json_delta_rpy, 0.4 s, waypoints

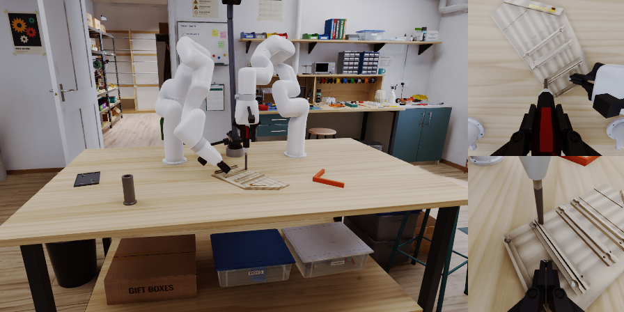R 298 -100 795, -1 71 -71, 100 0 -1, 2. L 290 -1 948, 0 0 -100, 0 -100 0, 28. Camera 1562 -283 1245, -94 17 -30, 17 98 0

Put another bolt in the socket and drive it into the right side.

{"right": {"position": {"x": 0.5, "y": 0.1, "z": -2.6}, "rotation": {"roll": -0.3, "pitch": -0.2, "yaw": -0.1}, "grip": 0.00}, "left": {"position": {"x": -1.2, "y": -0.3, "z": 1.3}, "rotation": {"roll": -0.2, "pitch": -0.2, "yaw": -0.1}, "grip": 0.00}}
